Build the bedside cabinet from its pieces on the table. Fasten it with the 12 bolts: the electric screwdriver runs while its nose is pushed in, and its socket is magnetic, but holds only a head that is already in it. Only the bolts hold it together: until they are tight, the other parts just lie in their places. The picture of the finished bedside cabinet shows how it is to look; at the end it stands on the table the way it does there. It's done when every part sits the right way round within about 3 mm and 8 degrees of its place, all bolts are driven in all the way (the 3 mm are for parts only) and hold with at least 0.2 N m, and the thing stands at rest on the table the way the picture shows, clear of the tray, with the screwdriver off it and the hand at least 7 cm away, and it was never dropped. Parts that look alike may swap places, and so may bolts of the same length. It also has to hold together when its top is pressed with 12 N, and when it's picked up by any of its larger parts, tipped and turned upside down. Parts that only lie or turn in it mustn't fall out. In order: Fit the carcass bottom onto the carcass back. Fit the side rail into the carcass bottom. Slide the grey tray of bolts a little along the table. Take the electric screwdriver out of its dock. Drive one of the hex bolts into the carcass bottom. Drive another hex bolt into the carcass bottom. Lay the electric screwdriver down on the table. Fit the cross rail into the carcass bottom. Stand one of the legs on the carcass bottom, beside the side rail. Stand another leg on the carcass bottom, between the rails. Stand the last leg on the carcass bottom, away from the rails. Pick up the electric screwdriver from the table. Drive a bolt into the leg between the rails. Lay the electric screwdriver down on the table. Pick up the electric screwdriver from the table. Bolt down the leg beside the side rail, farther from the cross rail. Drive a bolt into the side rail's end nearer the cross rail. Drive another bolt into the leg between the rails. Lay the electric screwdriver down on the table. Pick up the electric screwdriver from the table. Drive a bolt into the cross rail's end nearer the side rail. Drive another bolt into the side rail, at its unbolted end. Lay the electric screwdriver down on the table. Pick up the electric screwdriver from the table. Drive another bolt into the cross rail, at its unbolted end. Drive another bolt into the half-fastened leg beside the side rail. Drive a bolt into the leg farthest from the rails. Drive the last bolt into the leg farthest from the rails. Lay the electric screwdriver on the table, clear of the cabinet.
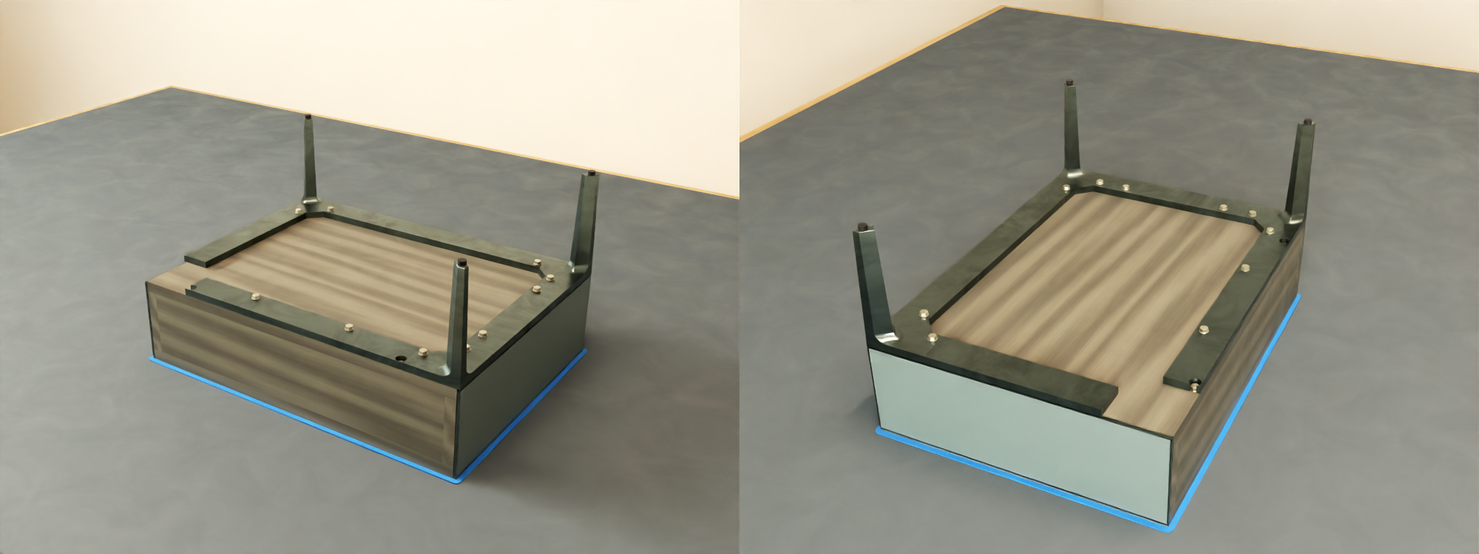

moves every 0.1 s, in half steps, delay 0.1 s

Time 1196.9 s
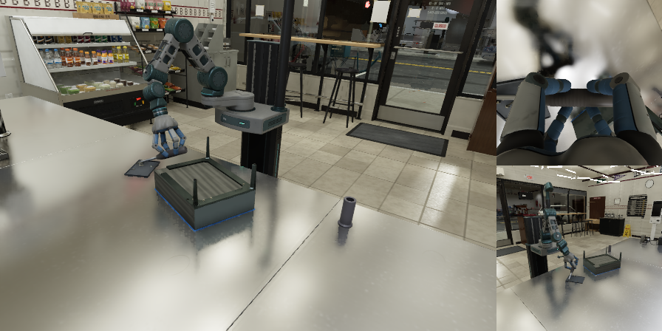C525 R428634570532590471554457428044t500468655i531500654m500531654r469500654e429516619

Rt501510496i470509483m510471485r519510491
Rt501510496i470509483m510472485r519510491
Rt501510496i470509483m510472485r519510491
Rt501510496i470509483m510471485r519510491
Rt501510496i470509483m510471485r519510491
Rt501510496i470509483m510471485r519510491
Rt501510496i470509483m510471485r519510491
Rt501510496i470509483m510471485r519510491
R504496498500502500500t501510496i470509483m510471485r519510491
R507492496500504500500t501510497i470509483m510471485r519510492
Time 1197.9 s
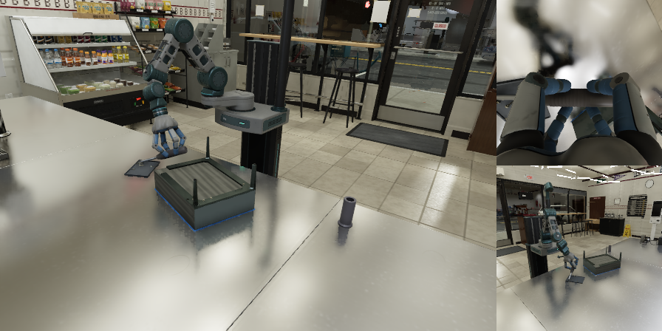C525 R428634570532590471554457428044t500467654i531500654m500531654r469500654e429516619

R510488497t501510497i470509483m510471485r519510492
R511486499499502503500t501510496i470509483m510471485r519510491
R515484499t501510496i470509483m510471485r519510491
R520484499500500504500t501510496i470509483m510471485r519510491
R521486498t501510496i470509483m510471485r519510491
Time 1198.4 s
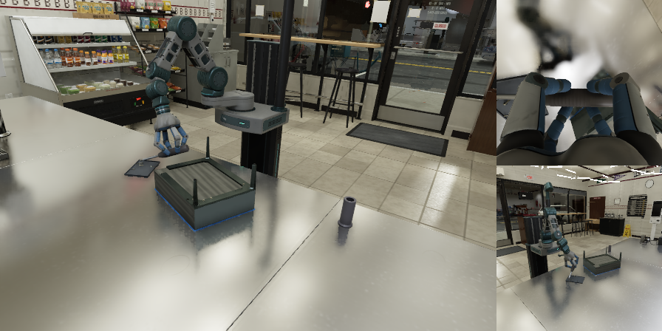C525 R431631569530590470553458427044t500467655i531500654m500531654r469500654e434512620

R521490496500498504500t501510496i470509483m510471485r519510491
R514494497t501510496i470509483m510471485r519510491
R509496500501500502500t501510496i470509483m510471485r519510491
R503496501t501510496i470509483m510471485r519510491
Rt501510496i470509483m510471485r519510491
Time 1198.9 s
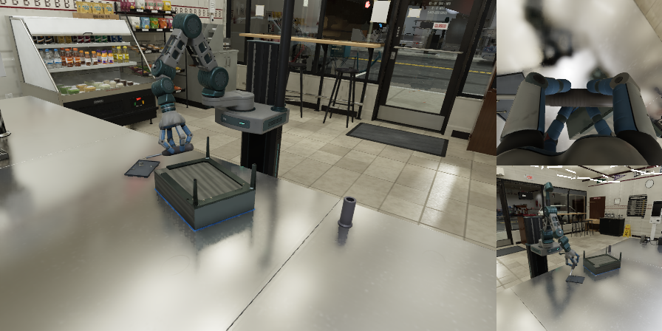C525 R435629568528591470555459427044t500467655i531500654m500531654r469500654e438511620

Rt501510496i470509483m510471485r519510491
Rt501510496i470509483m510471485r519510491
Rt501510496i470509483m510471485r519510491
Rt501510496i470509483m510471485r519510491
Rt501510496i470509483m510471485r519510491
Rt501510496i470509483m510471485r519510491
Rt501510496i470509483m510471485r519510491
Rt501510496i470509483m510471485r519510491
Rt501510496i470509483m510471485r519510491
Rt501510497i470509484m510471485r519510492
Rt501510497i470509484m510471485r519510492
Rt501510496i470509483m510471485r519510491
R501498502503498501500t501510496i470509483m510471485r519510491
R501498502507498501500t501510496i470509483m510471485r519510491
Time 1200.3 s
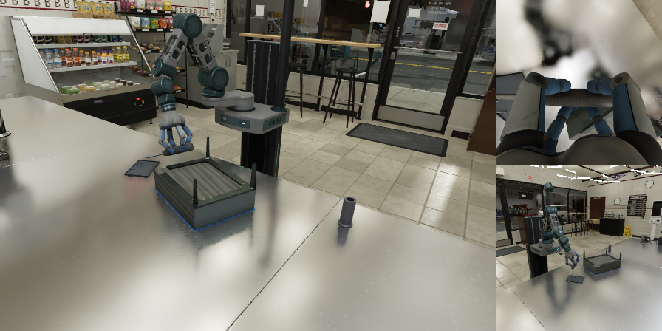C525 R435629568528591471555459427044t500467655i531500654m500531654r469500654e438511620

R500498500515496499500t501510496i470509483m510471485r519510491
R499498498524492499500t501510496i470509483m510471485r519510491
R499498498524490499500t501510496i470509483m510471485r519510491
R501498497521492498500t501510496i470509483m510471485r519510491
R500500500520494499500t501510496i470509483m510471485r519510491
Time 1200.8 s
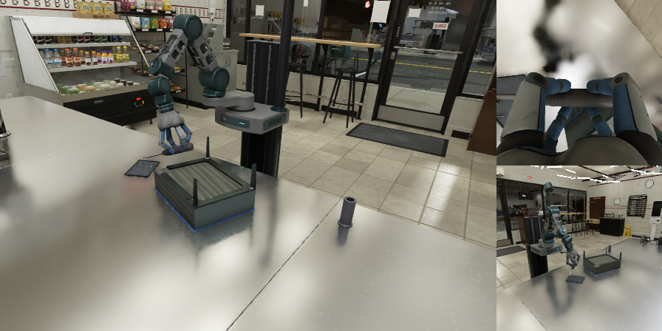C525 R435629569530594486559470425044t500467655i531500654m500531654r469500654e439512615

R501498497520494499500t501510496i470509483m510471485r519510491
R501498497521492498500t501510496i470509483m510471485r519510491
R499498498524490499500t501510496i470509483m510471485r519510491
R501500497521492498500t501510496i470509483m510471485r519510491
R502500499515494499500t501510496i470509483m510471485r519510491
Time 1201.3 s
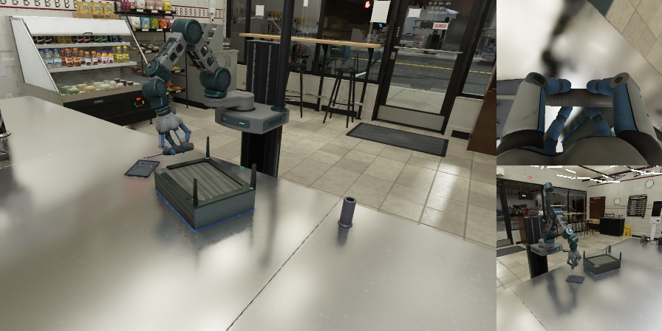C525 R435629569533594507563484424044t500467655i531500654m500531654r469500654e439516607

Rt501510497i470509484m510471485r519510491
R500498500t501510497i470509484m510471485r519510491
R500498500501500502500t501510496i470509483m510471485r519510491
Rt501510496i470509483m510471485r519510491
Rt501510496i470509483m510471485r519510491
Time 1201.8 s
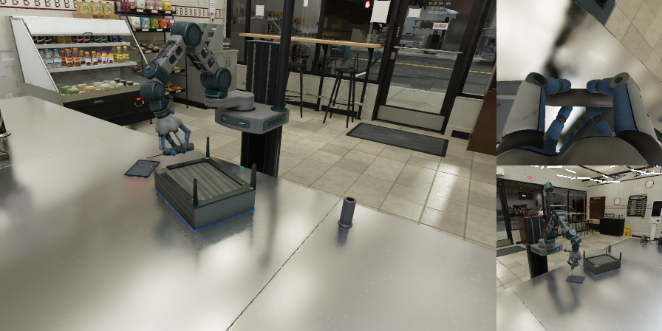C525 R435629569533593515565489425044t500467655i531500654m500531654r469500654e439519604

Rt501510496i470509483m510471485r519510491
Rt501510496i470509483m510471485r519510491
Rt501510496i470509483m510471485r519510491
Rt501510497i470509484m510471485r519510491
Rt501510497i470509484m510471485r519510491
Rt501510496i470509483m510471485r519510491
Rt501510496i470509484m510471485r519510491
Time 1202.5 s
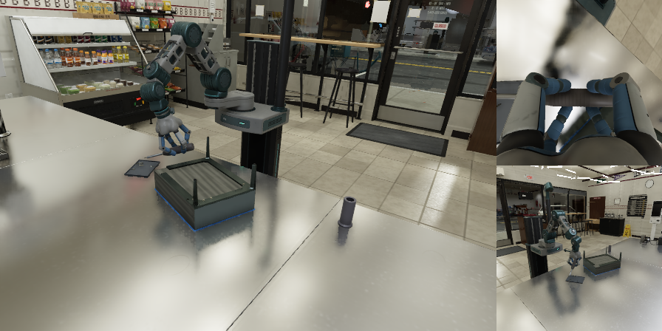C525 R435629569533593515565489425044t500468655i531500654m500531654r469500654e439519604

Rt501510496i470509484m510471485r519510491
Rt501510496i470509484m510471485r519510491
Rt501510496i470509484m510471485r519510491
Rt501510496i470509484m510471485r519510491
Rt501510496i470509484m510471485r519510491
Rt501510496i470509484m510471485r519510491
Rt501510497i470509484m510471485r519510491
Rt501510497i470509484m510471485r519510491
Rt501510496i470509484m510471485r519510491
Rt501510496i470509484m510471485r519510491
R501494497498502501500t501510496i470509484m510471485r519510491
R503486492496506500500t501510496i470509484m510471485r519510491
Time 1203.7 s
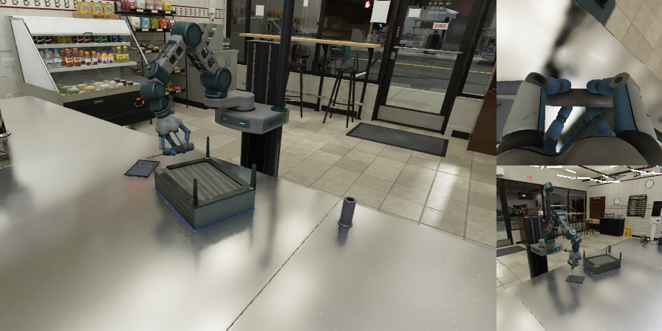C525 R435629569533593515565489425044t500468655i531500654m500531654r469500654e439519604

R504472480493510499500t501510496i470509484m510471485r519510491
R506460468486516498500t501510496i470509484m510471485r519510491
R511446454481524498500t501510496i470509484m510471485r519510491
R518432446476530496500t501510496i470509484m510471485r519510491
R520424437472534494500t501510496i470509484m510471485r519510491
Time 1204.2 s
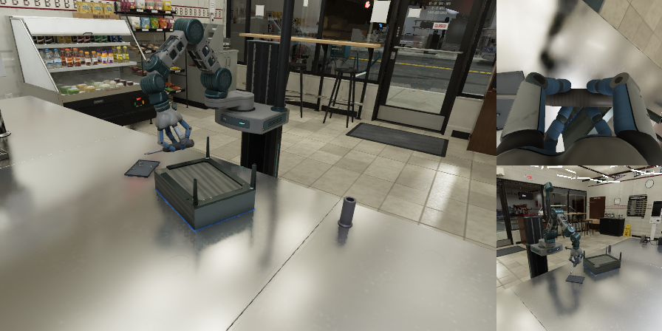C525 R437621562534594501555481419044t500467655i531500654m500531654r469500654e442515608

R519424435471538490500t501510496i470509484m510471485r519510491
R518428433468538489500t501510496i470509484m510471485r519510491
R519434430467538487500t501510497i470509484m510471485r519510491
R522440427468538485500t501510497i470509484m510471485r519510491
R522444422467538483500t501510496i470509484m510471485r519510491
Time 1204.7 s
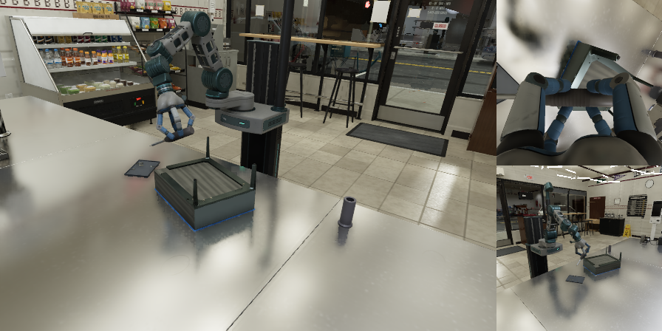C525 R442601541535585461520452414044t500467655i531500654m500531654r469500654e449507617

R519448421465538479500t501510496i470509484m510471485r519510491
R519454421464538478500t501510496i470509484m510471485r519510491
R517460422463536476500t501510496i470509484m510471485r519510491
R523462420463534474500t501510496i470509484m510471485r519510491
R523466417464534473500t501510496i470509484m510471485r519510491
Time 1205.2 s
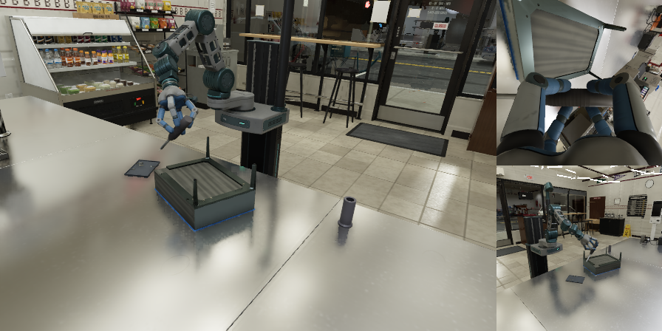C525 R447588519530560426481428433044t500467655i531500654m500531654r469500654e452507614

R525472416463532471500t501510496i470509484m510471485r519510491
R524480414463528469500t501510496i470509484m510471485r519510491
R523490411460526469500t501510496i470509484m510471485r519510491
R522498413461524470500t501510497i470509484m510471485r519510491
R523508424465522470500t501510497i470509484m510471485r519510491
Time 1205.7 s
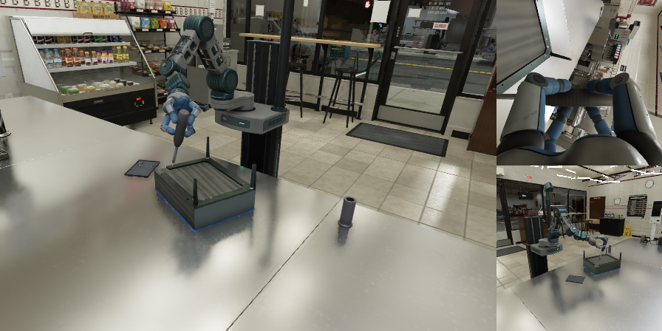C525 R452582497520528406450421466044t500467655i531500654m500531654r469500654e452514601

R519512439470518475500t501510497i470509484m510471485r519510491
R514514455475512481500t501510496i470509484m510471485r519510491
R508514471483508488500t501510496i470509484m510471485r519510491
R504510485t501510496i470510484m510471485r519510491
R503506492496502497500t501510496i470510484m510471485r519510491
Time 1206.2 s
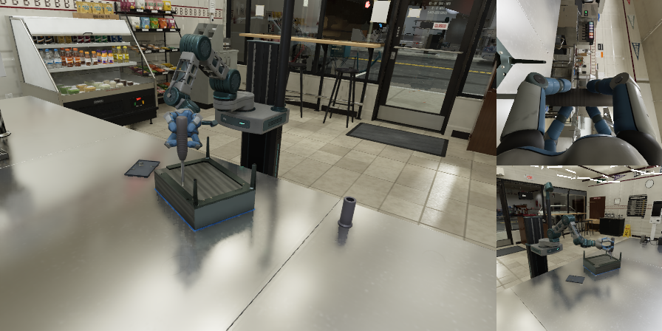C525 R456584482510501400431428493044t500467655i531500654m500531654r469500654e452530584

Rt501510496i470510484m510471485r519510491
Rt501510496i470510484m510471485r519510491
Rt501510497i470510484m510471485r519510491
Rt501510497i470510484m510471485r519510491
Rt501510497i470510484m510471485r519510491
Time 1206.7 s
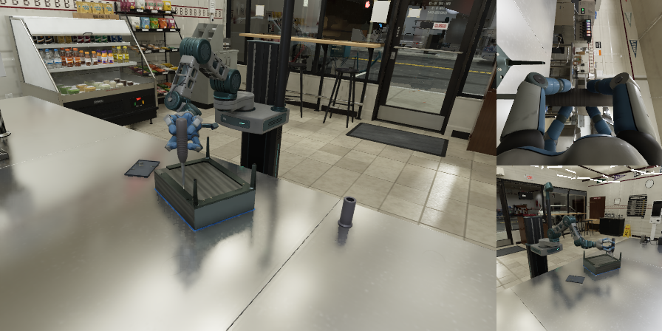C525 R456585481509499400430429494044t500467655i531500654m500531654r469500654e452532582

Rt501510496i470510484m510471485r519510491
Rt501510496i470510484m510471485r519510491
Rt501510496i470510484m510471485r519510491
Rt501510496i470510484m510471485r519510491
Rt501510496i470510484m510471485r519510491
Rt501510497i470510484m510471485r519510491
Rt501510497i470510484m510471485r519510491
Rt501510497i470510484m510471485r519510491
Rt501510496i470510484m510471485r519510491
R499500503t501510496i470510484m510471485r519510491
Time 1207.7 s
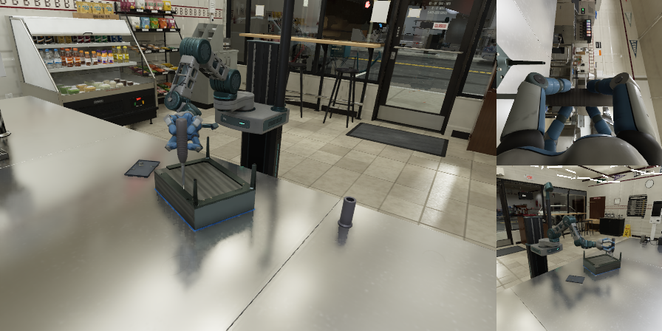C525 R456585481509499400430428494044t500467655i531500654m500531654r469500654e452532582

R497504504t501510496i470510484m510471485r519510491
R495506503t501510496i470510484m510471485r519510491
R496506502t501510496i470510484m510471485r519510491
R498506501t501510497i470510484m510471485r519511491
R501506502t501510497i470510484m510471485r519511491
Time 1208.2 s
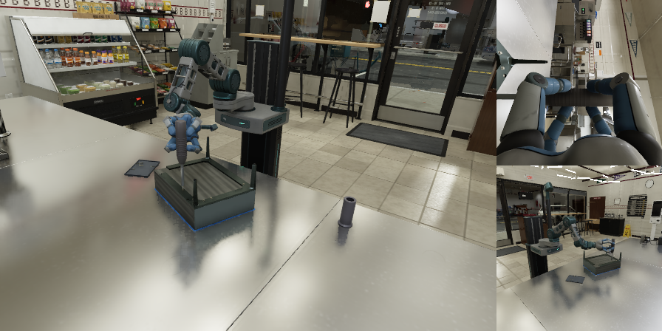C525 R456587481509499400430428494044t500467655i531500654m500531654r469500654e451533582

R501506502t501510497i470510484m510471485r519511491
R500498500t501510496i470510484m510471484r519511491
Rt501510496i470510484m510471484r519511491
Rt501510496i470510484m510471485r519511491
Rt501510496i470510484m510471485r519511491
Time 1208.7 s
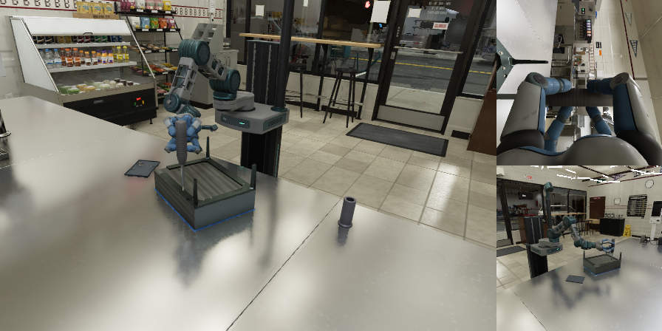C525 R456587481509499400430428494044t500467655i531500654m500531654r469500654e451533582

Rt501510496i470510484m510471485r519511491
Rt501510497i470510484m510471485r519511491
Rt501510497i470510484m510471485r519511491
R501500502t501510497i470510484m510471485r519511491
R502502504t501510496i470510484m510471485r519511491
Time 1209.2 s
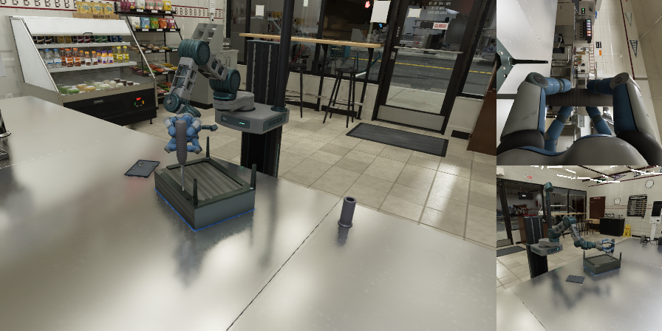C525 R456587481509499400430428494044t500467655i531500654m500531654r469500654e451533582

Rt501510496i470510484m510471485r519511491
R501504502t501510496i470510484m510471485r519511491
R503506501t501510496i470510484m510471485r519511491
Rt501510496i470510484m510471485r519511491
R501506502t501510496i470510484m510471484r519511491
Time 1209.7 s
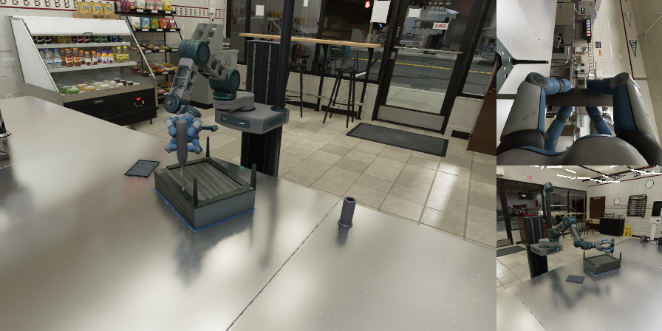C525 R456587481509499400431428495044t500468655i531500654m500531654r469500654e450534581

Rt501510496i470510484m510471484r519511491
R501506502t501510497i470510484m510471485r519511491
R500506500t501510497i470510484m510471485r519511491
Rt501510497i470510484m510471485r519511491
R499506498t501510496i470510484m510471484r519511491
R501506497t501510496i470510484m510471485r519511491
